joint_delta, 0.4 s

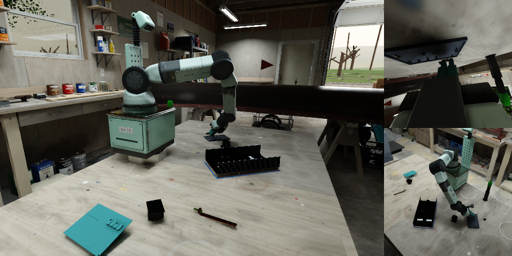R joints -22 75 36 95 19 31 59, 197 422 39, -59 42 -69, -62 -78 5, 6. Camera 613 -800 418, -40 88 -26, 91 42 1

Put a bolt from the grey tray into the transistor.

R269418333409463627722494
